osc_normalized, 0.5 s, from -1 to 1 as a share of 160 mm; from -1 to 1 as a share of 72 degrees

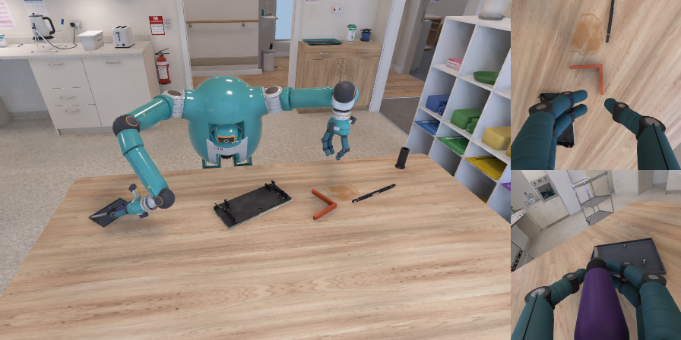R 505 -445 818, -30 -85 -43, -85 44 -29, 24, tips 0 -20 144, 12 22 145, -12 20 146. L 522 379 1022, 0 0 -100, 91 41 0, 24, tips 0 21 145, 12 -20 147, -12 -20 147. Base. Camera 1442 -44 1586, -83 11 -55, 14 99 0

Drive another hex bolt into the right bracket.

[0.062, 0.146, 0.036, 0.000, 0.000, 0.000, 0.85, 0.000, 0.000, 0.000, 0.000, 0.000, 0.000, 0.000, 0.000, 0.000, 0.000, 0.000, 0.000, 0.000, 0.000, 0.000, 0.62, 0.000, 0.000, 0.000, 0.000, 0.000, 0.000, 0.000, 0.000, 0.000, 0.000, 0.000, 0.000]
